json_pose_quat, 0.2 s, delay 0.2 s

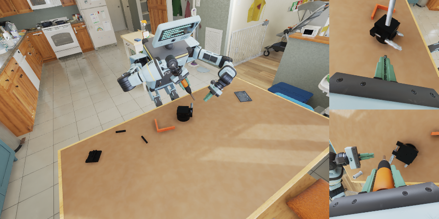R 493 -99 1042, 12 41 -90, -8 -90 -42, 36. L 526 53 881, -20 -69 -70, -96 29 -2, 3. Base. Camera 1266 -642 1617, -71 33 -63, 50 86 -11
{"right": {"position": [0.493, -0.099, 1.042], "rotation": [0.213, -0.975, 0.050, -0.051], "gripper": 0.036}, "left": {"position": [0.526, 0.053, 0.881], "rotation": [0.306, 0.545, -0.743, 0.237], "gripper": 0.003}, "base": [0.000, 0.000, 0.000]}

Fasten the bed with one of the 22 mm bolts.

{"right": {"position": [0.492, -0.099, 1.043], "rotation": [0.213, -0.974, 0.050, -0.051], "gripper": 0.026}, "left": {"position": [0.508, -0.015, 0.888], "rotation": [0.381, 0.531, -0.700, 0.290], "gripper": 0.000}}
